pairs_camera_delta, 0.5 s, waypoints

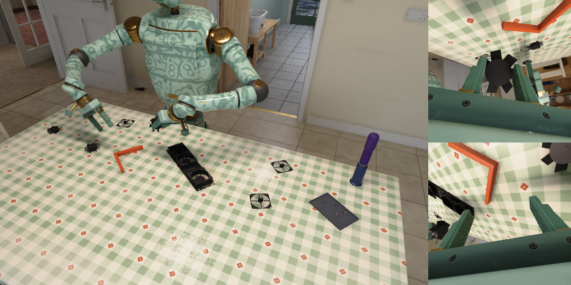R -485 -71 1302, 52 78 34, -72 18 67, 88. L -235 -71 1247, -63 33 70, -72 9 -69, 41. Base. Camera 821, 1 -81 -58

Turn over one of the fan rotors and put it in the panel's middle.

R: position x=-68 y=+43 z=+21 rotation rx=+7.7 ry=-20.1 rz=+20.2 | L: position x=+39 y=+29 z=-4 rotation rx=-25.5 ry=+18.4 rz=+4.9 grip=-5 | base forward=+0 left=+0 turn_left=+0.0
